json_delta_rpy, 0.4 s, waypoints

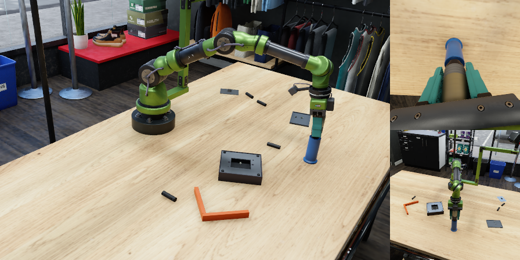R 581 173 121, 13 4 -99, -28 96 0, 39. Camera 931 -1023 732, -51 72 -48, 80 60 5

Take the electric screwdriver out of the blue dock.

{"arm": {"position": {"x": 1.0, "y": -0.1, "z": 9.1}, "rotation": {"roll": 0.1, "pitch": -0.1, "yaw": -0.1}, "grip": 0.31}}
